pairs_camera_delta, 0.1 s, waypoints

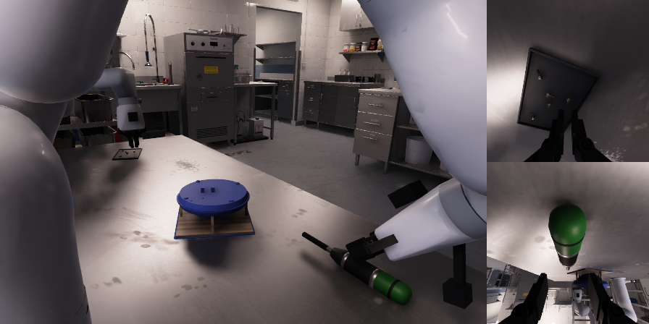R 210 133 479, -40 50 77, -83 16 -54, 56. L -453 -84 1221, 9 99 14, 83 -15 54, 10. Camera 343, 1 -95 -30

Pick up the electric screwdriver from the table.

R: position x=+0 y=+7 z=+2 rotation rx=+0.1 ry=+0.1 rz=+0.0 | L: position x=+0 y=+0 z=+0
